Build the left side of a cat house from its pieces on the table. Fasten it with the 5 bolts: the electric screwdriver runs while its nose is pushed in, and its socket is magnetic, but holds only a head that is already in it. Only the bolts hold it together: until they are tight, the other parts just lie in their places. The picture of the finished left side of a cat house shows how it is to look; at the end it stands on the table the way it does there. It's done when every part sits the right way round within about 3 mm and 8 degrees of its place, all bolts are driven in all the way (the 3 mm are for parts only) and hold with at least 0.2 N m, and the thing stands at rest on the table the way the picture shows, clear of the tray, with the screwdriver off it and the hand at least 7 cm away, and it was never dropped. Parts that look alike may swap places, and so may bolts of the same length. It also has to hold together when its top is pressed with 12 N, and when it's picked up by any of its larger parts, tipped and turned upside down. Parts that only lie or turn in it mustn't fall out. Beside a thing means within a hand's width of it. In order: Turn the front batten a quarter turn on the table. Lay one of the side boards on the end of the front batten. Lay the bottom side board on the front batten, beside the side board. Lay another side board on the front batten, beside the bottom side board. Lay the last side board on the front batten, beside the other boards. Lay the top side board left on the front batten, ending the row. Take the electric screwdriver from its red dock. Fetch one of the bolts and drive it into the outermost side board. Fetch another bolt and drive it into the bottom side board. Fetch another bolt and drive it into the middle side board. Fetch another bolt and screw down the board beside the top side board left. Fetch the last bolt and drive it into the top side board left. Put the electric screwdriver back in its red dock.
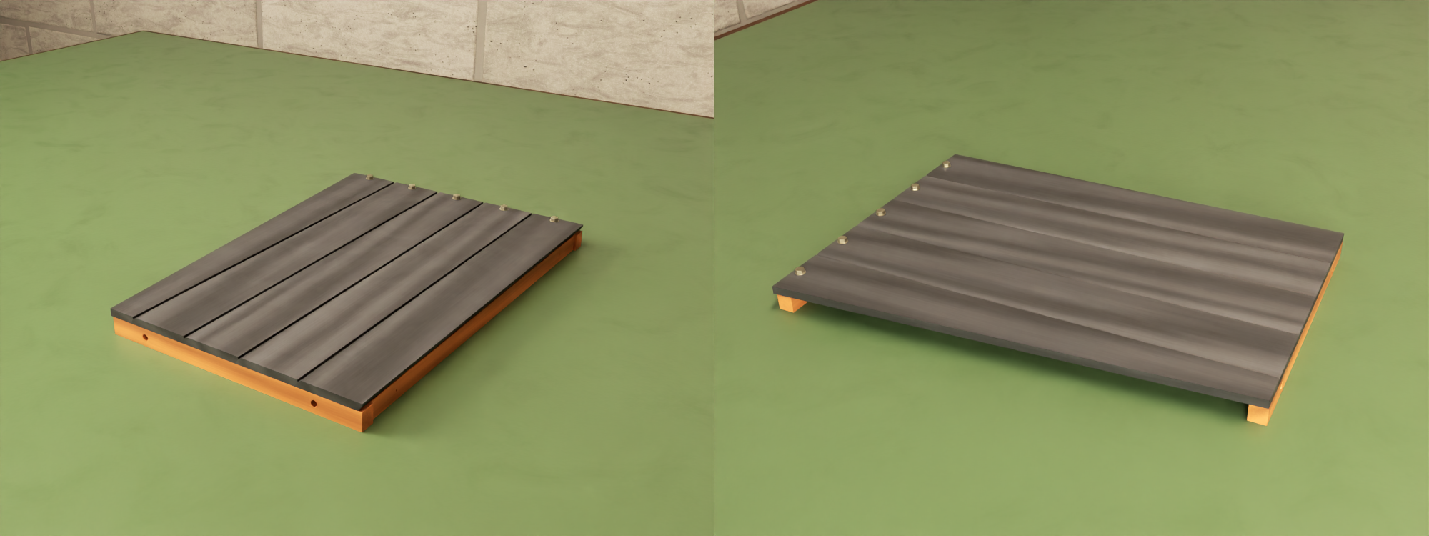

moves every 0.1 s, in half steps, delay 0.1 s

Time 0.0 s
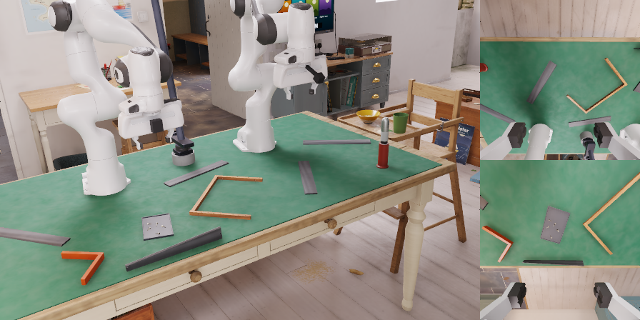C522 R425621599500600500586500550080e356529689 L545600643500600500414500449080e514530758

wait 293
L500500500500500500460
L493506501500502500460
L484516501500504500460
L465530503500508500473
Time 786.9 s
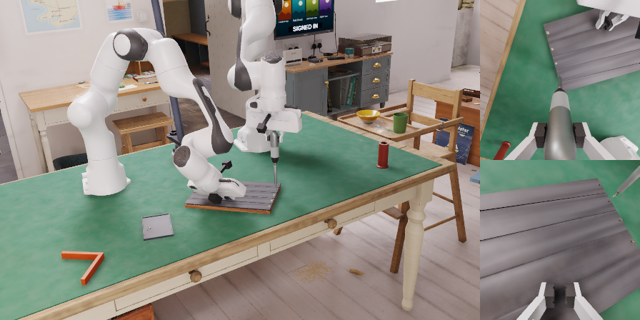C522 R479687633547576545581482444012e412553663 L521641648500600500413500549030e513531751

hold
hold
hold
hold
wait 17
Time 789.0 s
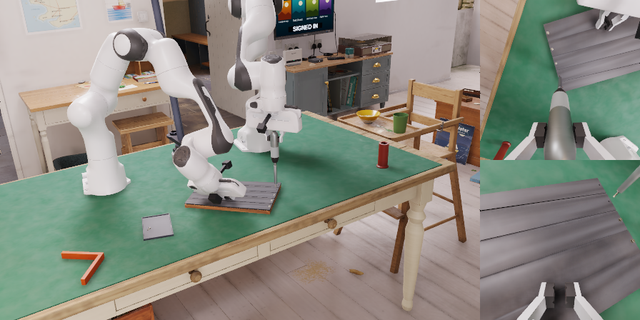C522 R479687633547576545581482444012e412553663 L521641648500600500413500549030e513531751

hold
hold
hold
hold
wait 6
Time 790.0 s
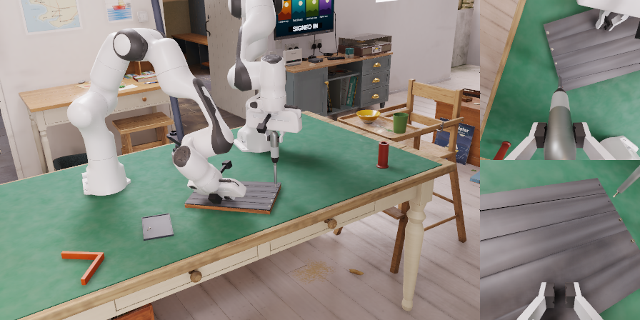C522 R479687633547576545581482444012e412553663 L521641648500600500413500549030e513531751

hold
hold
hold
hold
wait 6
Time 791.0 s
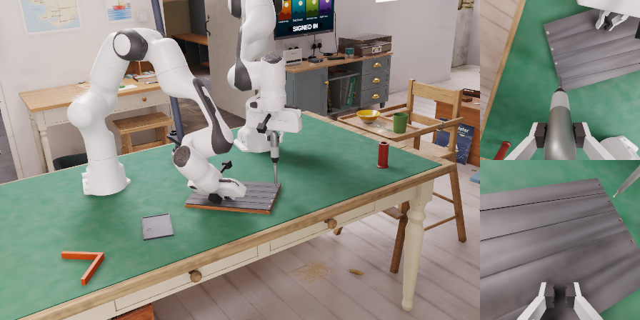C522 R479687632547576545581482444012e412553663 L521641648500600500413500549030e513531751

hold
hold
hold
hold
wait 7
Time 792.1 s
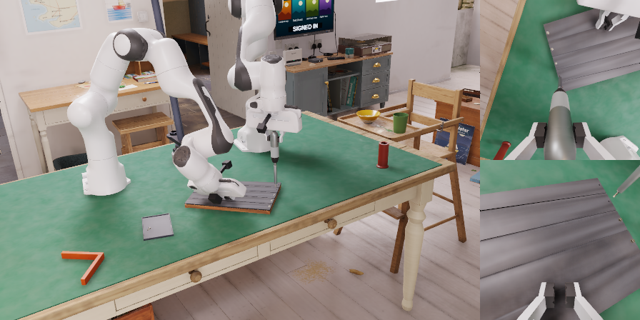C522 R479687632547576545581482444012e412553663 L521641648500600500413500549030e513531751

hold
hold
hold
hold
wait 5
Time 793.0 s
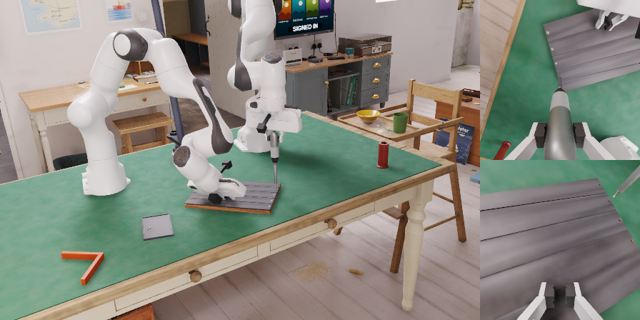C522 R479687632547576545581482444012e412553663 L521641648500600500413500549030e513531751

hold
hold
hold
hold
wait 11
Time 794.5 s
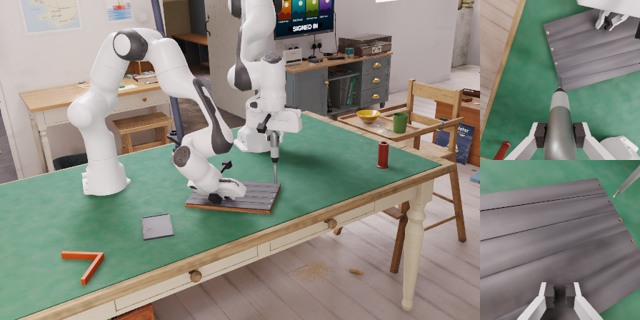C522 R479687632547576545581482444012e412553663 L521641648500600500413500549030e513531751

hold
hold
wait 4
L502502501
R500504500 L504506500
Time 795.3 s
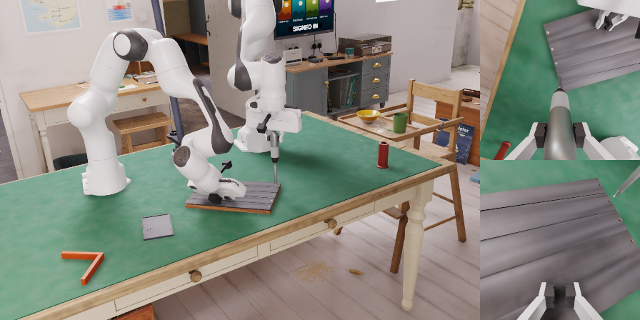C522 R479687632547576545581482444012e412553663 L521641648500600500413500549030e513531751

L504510502
L502512501
L500510500
L502508501
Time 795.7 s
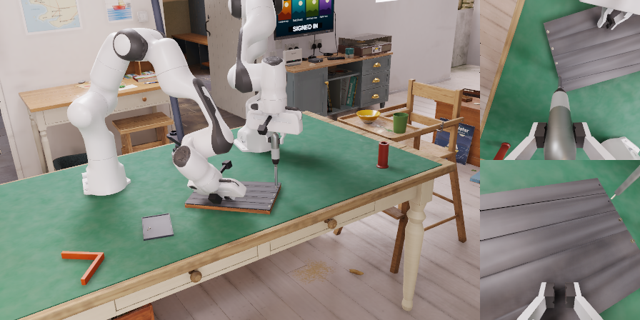C522 R479687632547576545581482444012e412553663 L522643648500600500413500549030e513532750

L502504501
L500504500
hold
L500504500
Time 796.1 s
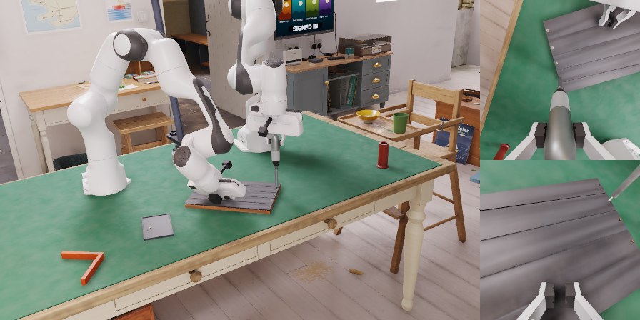C522 R479687632547576545581482444012e412554663 L522644648500600500413500549030e513532749

L500506500
hold
L500504500
hold
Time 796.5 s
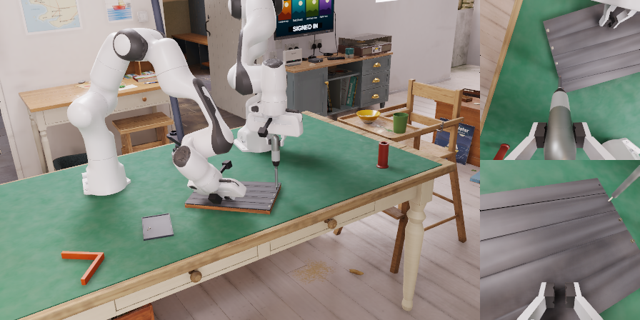C522 R479687632547576545581482444012e412554663 L522645648500600500413500549030e513532749

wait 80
L498504499
L495502497
hold
L495504502
L500502504
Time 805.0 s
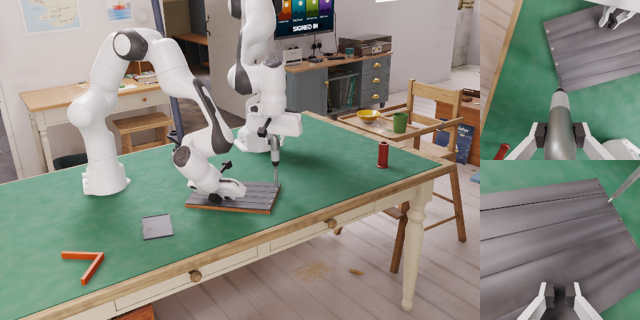C522 R479687632547576545581482444012e412554663 L522645648501600500413501549030e513532748

L503498504
L505496503
L504498500
L504498497
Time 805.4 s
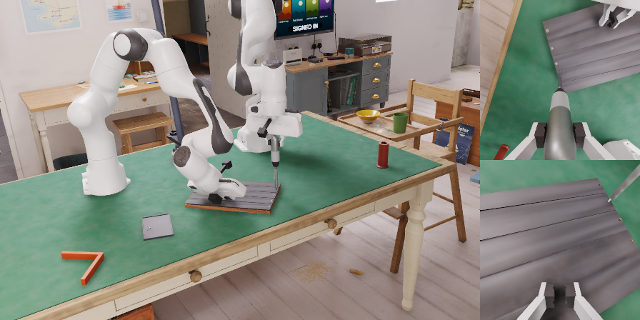C522 R479687632547576545581482444012e412554663 L522645648500600499413501549030e513532749

L503500495
L501498494501500498500
L498498495
L495498497
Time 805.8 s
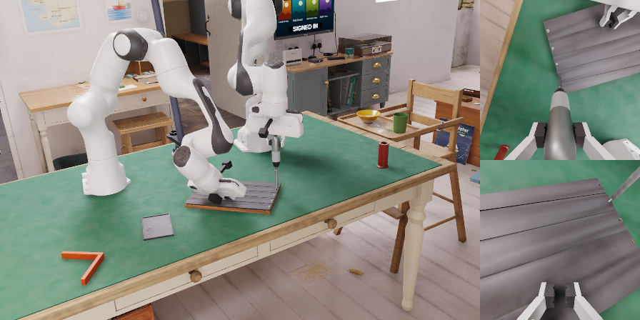C522 R479687632547576545581482444012e412554663 L523645647500600500413500549030e513532748

L496498500
L496498503
L501498503497500501500
L504498502
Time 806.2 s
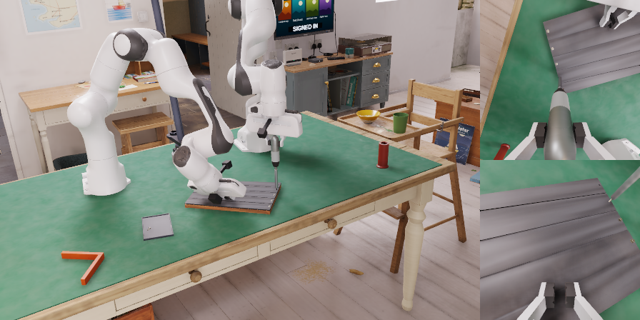C522 R479687632547576545581482444012e412554663 L522645647501600500413501549030e513532748

hold
hold
L500498500
hold
